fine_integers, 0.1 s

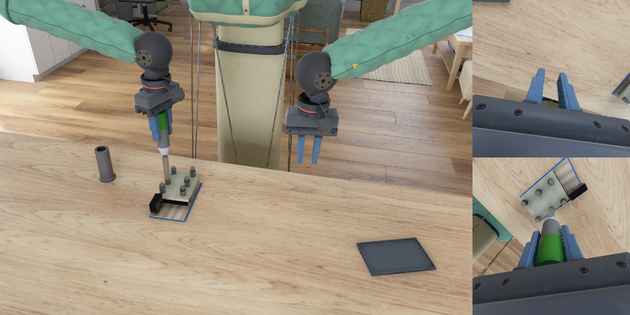R 580 -68 192, 0 0 -100, 94 -34 0, 32. L 588 295 181, 0 0 -100, 15 -99 0, 22. Base. Camera 1413 334 721, -81 -21 -55, -24 97 0
57980,-6846,19234,25714,18048,54,3164,58785,29482,18094,-31314,-2386,-37,2161,0,0,0

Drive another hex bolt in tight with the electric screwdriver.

58015,-6814,18770,25724,18041,40,0,58794,29476,18095,-31306,-2385,-33,2161,-3,3,-1
